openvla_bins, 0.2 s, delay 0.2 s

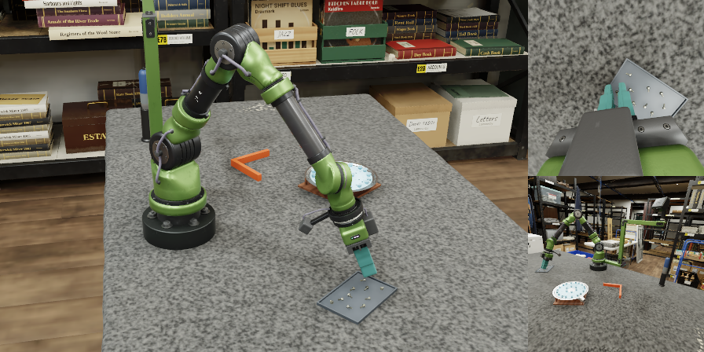R 212 186 1328, 37 84 41, 4 43 -90, 12. Camera 1534, 1 -90 -43

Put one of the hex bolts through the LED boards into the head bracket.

128 128 128 128 128 128 33
